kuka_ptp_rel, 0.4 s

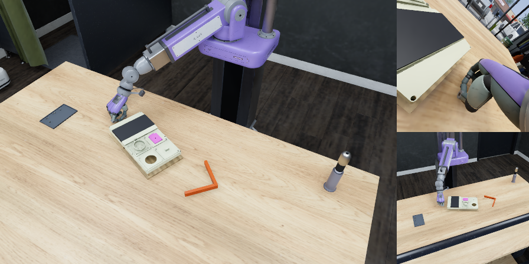R joints 32 68 64 21 -35 -33, 591 -275 -2, -1 1 -100, 98 -21 -1, 0, tips 17 42 102, 20 54 102, 6 33 76, -8 29 69, -17 31 61. Torso joints 660. Base. Camera 1368 564 1021, -62 -34 -71, -49 87 1

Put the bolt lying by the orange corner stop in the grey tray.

PTP_REL {A1 2.51, A2 2.13, A3 20.9, A4 1.01, A5 -2.84, A6 -2.36}
